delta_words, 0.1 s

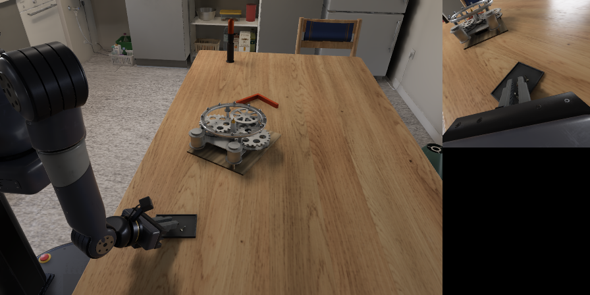R -130 649 583, 56 53 64, 75 1 -66, 11. Base. Camera 1439, 0 57 82, 100 -1 0

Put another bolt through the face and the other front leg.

R right 4 down 5 away 4 tipaway 0
